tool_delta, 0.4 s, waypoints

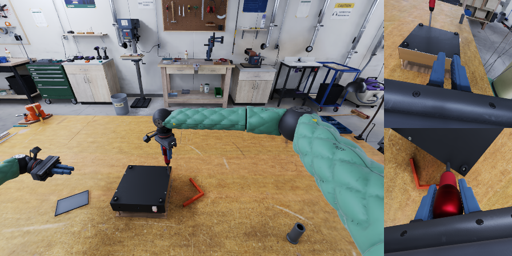R -122 560 620, 0 100 1, -70 0 71, 35. L -556 574 529, 99 17 -1, -1 0 -100, 11. Camera 1582, 0 54 84, 100 0 0

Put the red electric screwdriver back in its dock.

R500500490500500500490 L499499500500500500500
